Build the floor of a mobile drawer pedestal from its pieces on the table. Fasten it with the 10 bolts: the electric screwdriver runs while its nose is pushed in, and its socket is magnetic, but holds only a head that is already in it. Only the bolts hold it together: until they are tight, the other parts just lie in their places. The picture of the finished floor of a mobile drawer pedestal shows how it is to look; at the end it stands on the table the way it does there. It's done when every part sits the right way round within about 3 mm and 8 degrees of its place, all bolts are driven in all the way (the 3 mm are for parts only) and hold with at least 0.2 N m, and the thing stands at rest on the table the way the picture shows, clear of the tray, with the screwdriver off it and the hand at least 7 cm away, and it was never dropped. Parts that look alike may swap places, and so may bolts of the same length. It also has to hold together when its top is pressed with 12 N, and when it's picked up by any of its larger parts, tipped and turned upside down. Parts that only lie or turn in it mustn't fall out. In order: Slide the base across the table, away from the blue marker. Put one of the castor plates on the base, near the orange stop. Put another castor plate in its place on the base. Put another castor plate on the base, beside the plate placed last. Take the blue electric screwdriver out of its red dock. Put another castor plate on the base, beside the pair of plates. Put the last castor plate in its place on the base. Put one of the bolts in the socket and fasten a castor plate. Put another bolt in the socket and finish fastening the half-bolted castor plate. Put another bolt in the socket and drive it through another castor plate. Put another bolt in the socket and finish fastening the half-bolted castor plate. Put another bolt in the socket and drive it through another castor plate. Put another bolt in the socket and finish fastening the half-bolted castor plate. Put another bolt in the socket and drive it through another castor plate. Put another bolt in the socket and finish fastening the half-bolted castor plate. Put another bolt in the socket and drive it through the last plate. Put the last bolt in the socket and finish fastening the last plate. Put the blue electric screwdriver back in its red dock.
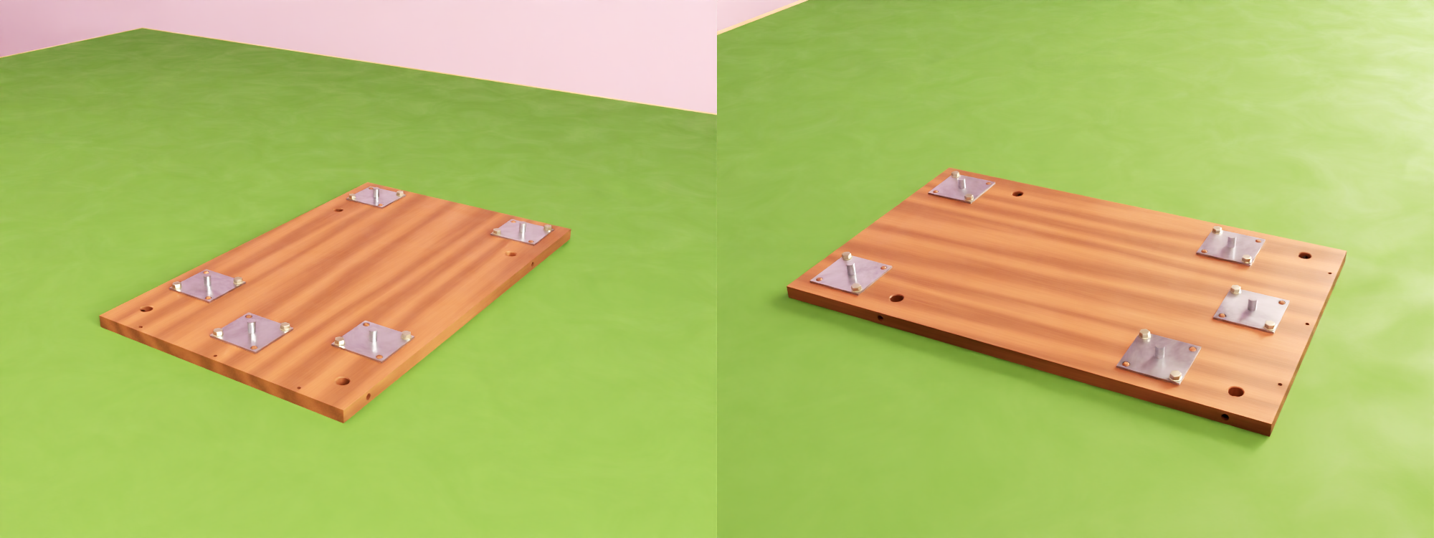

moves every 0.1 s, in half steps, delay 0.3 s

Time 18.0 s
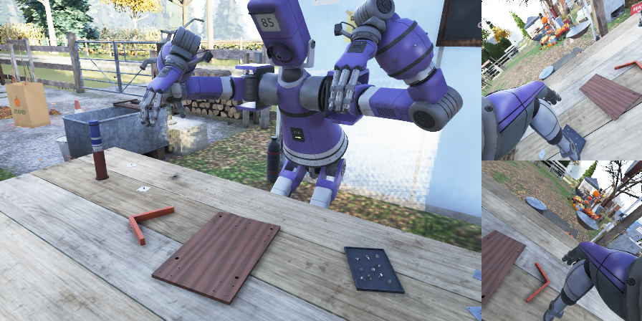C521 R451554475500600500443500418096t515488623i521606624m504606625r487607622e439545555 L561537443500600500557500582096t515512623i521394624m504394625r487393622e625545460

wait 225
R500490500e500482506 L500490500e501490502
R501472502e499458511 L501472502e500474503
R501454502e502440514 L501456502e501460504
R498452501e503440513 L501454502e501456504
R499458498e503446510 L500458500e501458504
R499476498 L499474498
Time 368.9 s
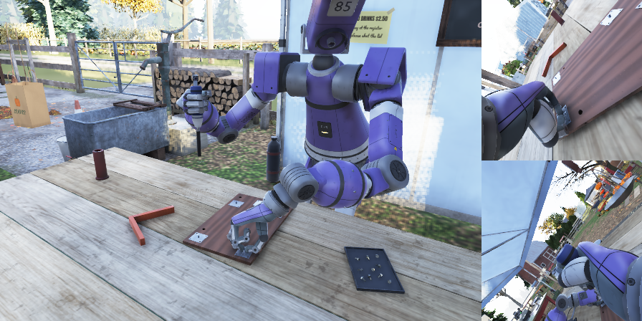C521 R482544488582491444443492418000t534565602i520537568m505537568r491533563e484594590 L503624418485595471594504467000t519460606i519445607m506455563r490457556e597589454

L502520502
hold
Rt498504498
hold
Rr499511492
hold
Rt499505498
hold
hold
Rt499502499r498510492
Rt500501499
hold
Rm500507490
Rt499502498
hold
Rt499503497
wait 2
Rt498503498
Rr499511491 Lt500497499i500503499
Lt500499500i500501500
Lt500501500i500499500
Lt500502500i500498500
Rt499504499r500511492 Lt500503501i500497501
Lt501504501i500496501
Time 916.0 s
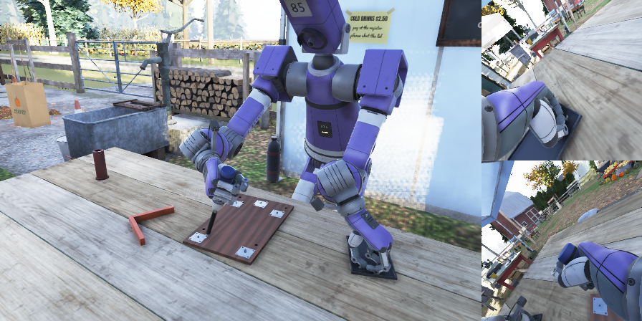C521 R506585420589532468462512408000t535564603i520538568m506537568r491533562e490589528 L574627407501600499428502569000t518459605i519446606m506456564r490458556e585607489

Rt499504497
Rm499507490
Rt499503498
Rt499502499
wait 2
Rm500507490
Rt499503499
L501506501
R500498500 L501504501e510502496
R501496501500500500500t499504498m501507490 L501502501
R504492504499498499500 L501494501e514502489
R507490504497496494500t499504497 L500484503e517502483
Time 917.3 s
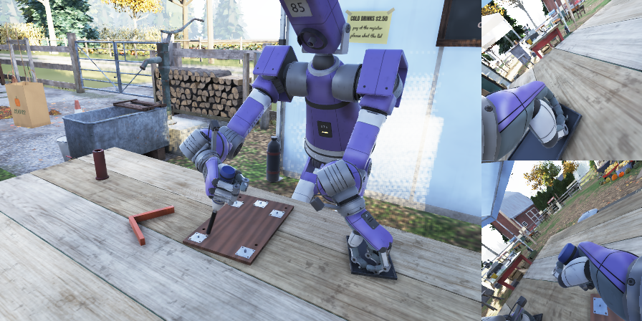C521 R507585420589532468462512408000t535564603i520538568m505537568r491533562e490589528 L574627407501600499428502569000t518459605i519446606m506456564r490458556e585607489

R510488507496496493500t499503498i501507488 L500474500500504500500e523500477
R513486510496496493500t499501499 L499470501501512499500t500497499e527500479
R514482511494494492500e499502507 L496472507504526496500
R514482511496494490500r499511492 L493478510506540494500i500502499
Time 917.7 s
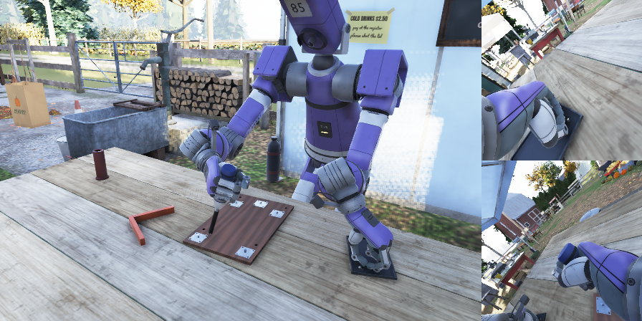C521 R508583420591528469464512407000t535565603i520538568m506537568r491533562e490589528 L573625407501600499428502569000t518459605i519446607m506456564r490458556e588607487

R513484510496494490500t499502498e493500507 L489482511507554493500i500503499
R516484510496494490500t499503498 L487484513508564492500
R516482510494494489500 L486486514507570490500
R514482511494494489500m500507490 L487488516506570489500
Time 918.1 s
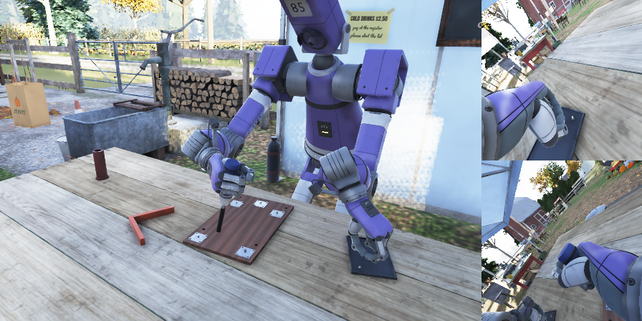C521 R511580423594521471469511406000t535564603i520538568m506536568r491533562e490590529 L572620408505600501445502583000t518459605i519446607m506456564r490458556e593608484

R514482511496494490500t499503498 L486486517506570486500e557502483
R514482511496494490500 L486486517504570484500e569494470
R516482510496494490500t499504498 L486488517503570486500
R516482510494494489500e504506504 L486488520500570486500
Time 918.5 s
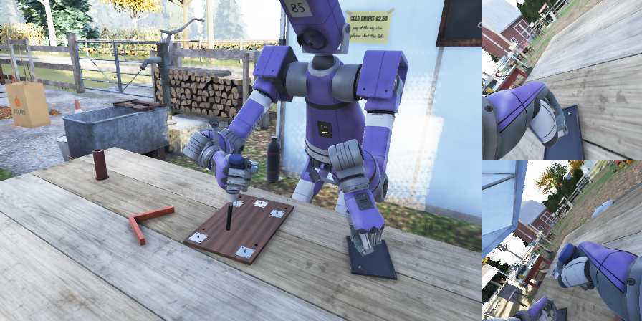C521 R513576425596512474473510404000t535564602i520538568m506536568r491533562e491592530 L570617411512599502486500599000t518459605i519446607m506456564r490458556e601610484

R514482511494494489500 L486488520499570484500
R514482511496494490500e497502506 L486486520496570484500
R516482510494494492500e496500507 L487486518493568487500
R516482510494494492500 L487488521490570487500
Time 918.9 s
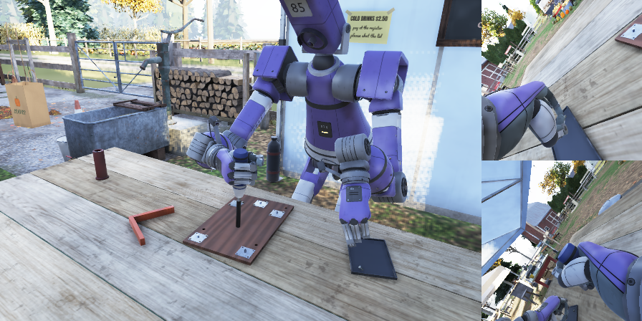C521 R517572427598502478478508403000t535565602i520538568m506536568r491533562e493593530 L567614415524597492542497591000t518459605i519446607m506456564r490458556e613609479

R514484511494494489500e500502506 L489490520490570487500
R516482510494494489500t499503498 L489488520487570487500
R516484510496494490500t499502499e497502506 L490488518486570492500
R516482510496494490500t500501499m499507490 L492490520483568494500
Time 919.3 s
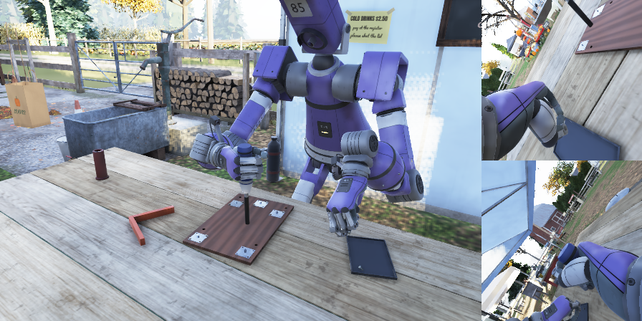C521 R520568430598494483483506402000t535565602i520538568m506536568r491533562e493594531 L564611419526593473580495560000t518459605i519446607m506456564r490458556e623607476

R514482511494494489500 L492490520482568496500
R514482511494494489500t499502499e508506503 L493494518483568497500
R514482511494494489500i501507489 L494498517483570500500
R516482510494494492500t499503498e500502503 L494500517482568504500
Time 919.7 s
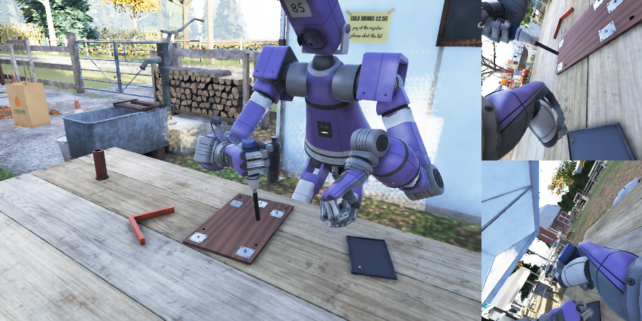C521 R523564432598485487487504401000t535564603i520538568m505536568r491533562e493595532 L562609422513587452599493515000t518459605i519446607m506456564r490458556e634602473

R516482510496494490500 L496500516480570506500
R516482510496494490500m500508490e503502503 L496500513483568509500
R516482510494494489500t499504498 L494502511483570511500e535466493
R516482510493494490500 L494504511484568513500
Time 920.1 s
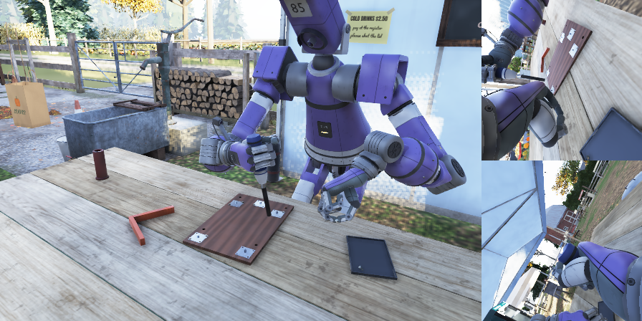C521 R526561434597477492492500400000t535564603i520538568m505536568r491533562e495596533 L559608426486580441594492466000t518459605i519446607m506456564r490458556e647596472

R516482510494494489500m501507490 L496504510486568514500
R517482511494494489500 L496502510487570516500e489496483
R517484511496494490500r500511491 L493502510490570518500
R518486510494496492500t499502499 L490502510493570521500
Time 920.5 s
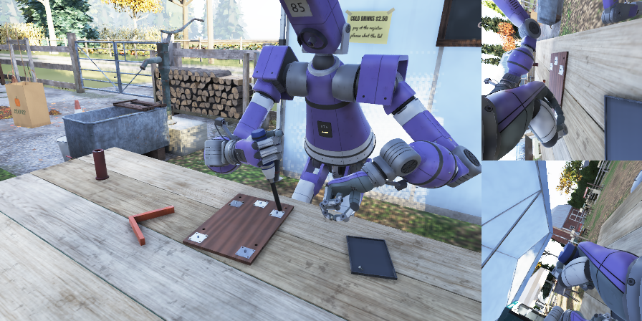C521 R529557437595468497496497400000t535564602i520538568m505537568r491533562e497597532 L557608429452570448567491427000t518459605i519446607m506456564r490458556e655589470

R521490507496496493500t499501499 L490502510496570521500
R524494504497496494500 L490502507496568521500
R527498501 L486502506497560520500
R530504501r499511491 L480502506499552516500
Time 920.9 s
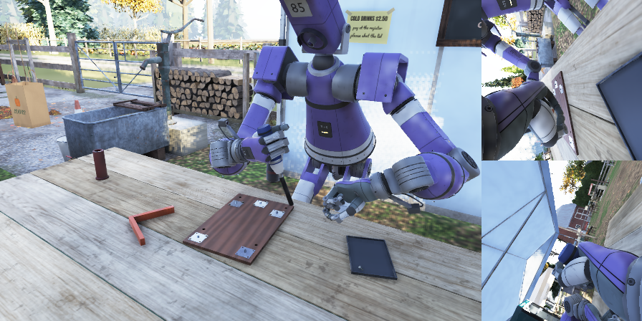C521 R532554439592462501498494400000t535564603i520538568m506536568r491533562e500599532 L555608432426561471531492405000t518459605i519446607m506456564r490458556e651589466

R530506501 L476500507499536510500
R530506501 L476500507500524506500
R524504501 L477500506
R517504500 L482498504500504500500
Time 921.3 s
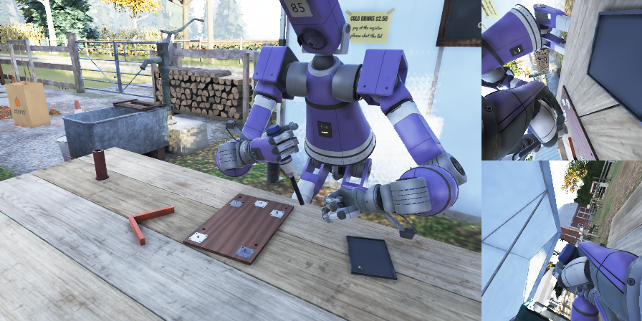C521 R538553439591459503500493400000t535564602i520538568m506536568r491533562e504601532 L551608434413548506489492401000t518459605i519446607m506456564r490458556e638590459

R510502499m500508491 L490498501
R506500500
L499500501
Rr498511492 L499500501
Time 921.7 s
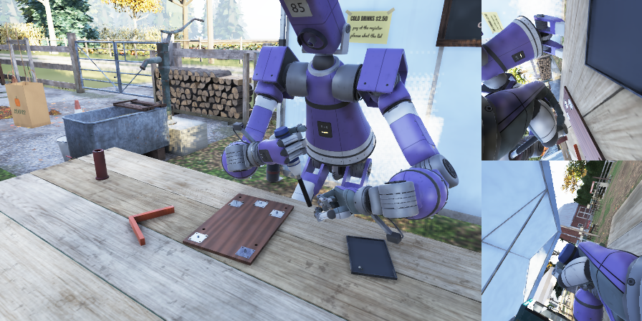C521 R543555439591459503500493400000t535564602i520538568m506536568r491533562e506602532 L547608436413546516478491403000t518459605i519446607m506456564r490458556e631590456

hold
Rm499507490
hold
hold
Rt499502499
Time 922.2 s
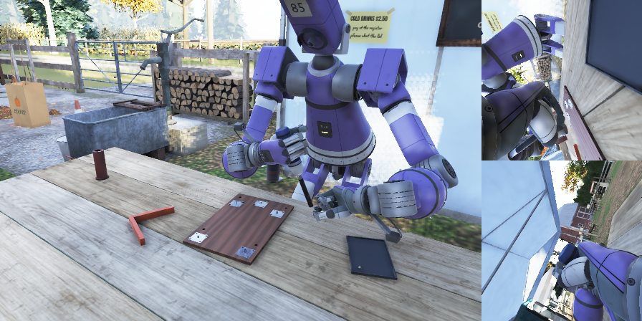C521 R543555439591459503500493400000t535564602i520538568m506537568r491533562e506602532 L546608436413546516478491403000t518459605i519446607m506456564r490458556e630590456

Rt499503499
hold
Rt499503498m500507490r500511491
Rt499504498
Rt499504497m501507490
hold
Rt500502499
Rt500501499r499511492
hold
hold
Rt499502499
hold
hold
Rt499503499
hold
Rt498503498
hold
Rt499502499
Rt500501499
hold
Rm500508490
hold
Rt499502499
hold
Rt499503499
hold
Rt499503498
Rt499502498
Rt499502499m499507490
hold
Rr498511492
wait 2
Rt499503498
Rm500508490
hold
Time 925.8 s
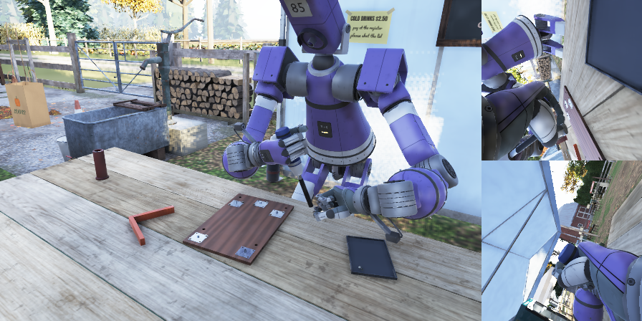C521 R543555439591459503500493400000t535564602i520538568m505537568r491533562e506602532 L546608436413546516478491403000t518459605i519446607m506456564r490458556e630590456

Rt499504497r500511491
Rm501508490
hold
hold
Rt499502499
Rt500501500
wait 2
L500498500
L497494500
Rt499502498 L496490499
Rt499503498 L493488499
L496490499
Rt498503498 L497490500
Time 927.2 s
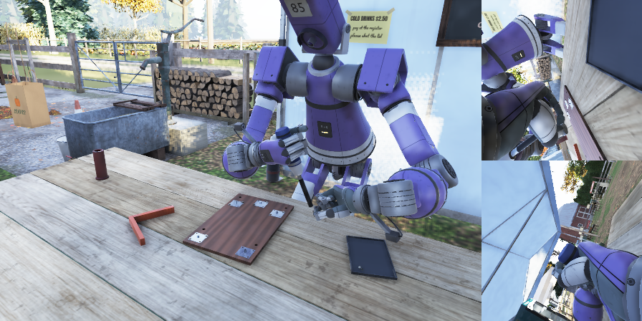C521 R543555439591459503500493400000t535564603i520538568m506537568r491533562e506602532 L546607436413546516478491403000t518459605i519446607m506456564r490458556e630590456

Rm500508491 L499492501
L499494501
Rt499502499 L499496501
Rt500501500
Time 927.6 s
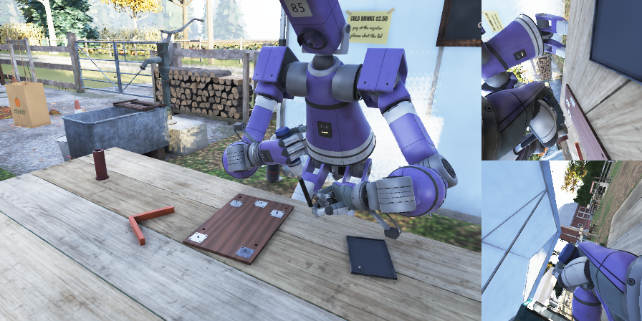C521 R543555439591459503500493400000t535564602i520538568m506537568r491533562e506602532 L545605436413546516478491403000t518459605i519446607m506456564r490458556e629589455

L500498503
L499496504
Rr498511492
Rm499507490 L500498500t500497499i501503498
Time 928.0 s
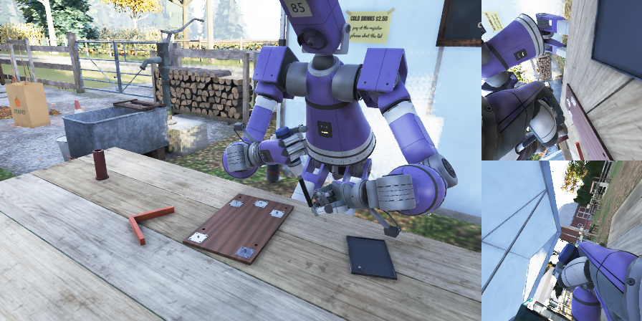C521 R543555439591459503500493400000t535564603i520538568m506537568r491533562e506602532 L545604436413546516478491403000t518459605i519446607m506456564r490458556e629589455

Rt499502498
Rt499503498
Rr499511492 L500500500
hold
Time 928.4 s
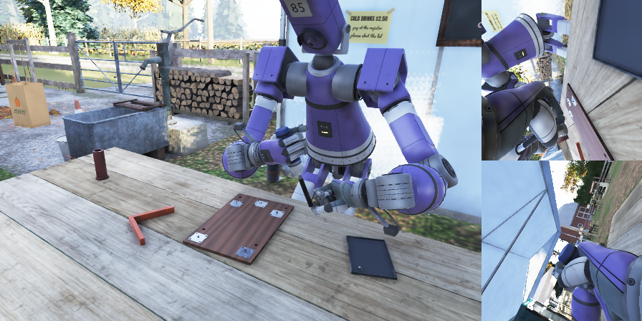C521 R543555439591459503500493400000t535564603i520538568m505537568r490533562e506602532 L545604436413546516478491403000t518459605i519446607m506456564r490458556e629589455

Rt499503498m500507490
hold
Rt499504498r500511491
Rm501507490 Lt500496498i500505498
L496500499i500505497m500499499
L494498497t501495497r500499500
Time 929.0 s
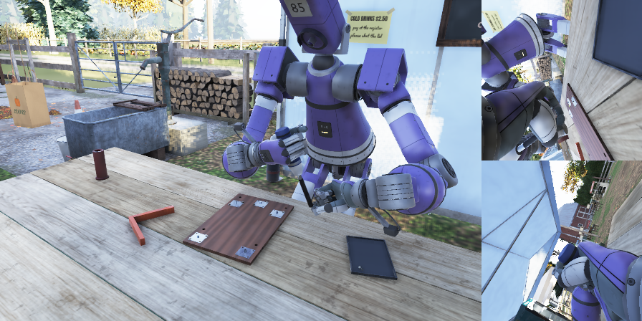C521 R543555439591459503500493400000t535564602i520538568m505537568r490533562e506602532 L545604436413546516478491403000t518459606i519446607m506456564r490458556e629589455

L494496497i501506497
Rt499502499 L494494497r500499499
L494494500
Rt499502498 L494492500
